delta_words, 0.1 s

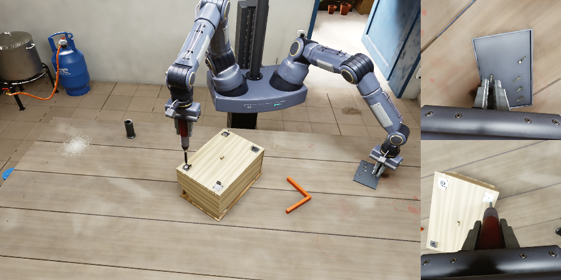R -86 710 827, 0 100 1, -97 0 26, 32. L 742 1008 906, 0 100 1, -67 0 74, 9. Base. Camera 1033, 1 67 74, 100 -1 0

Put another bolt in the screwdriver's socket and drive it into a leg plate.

R up 1 tipaway 0 close 10 L down 7 tipaway 0 open 1
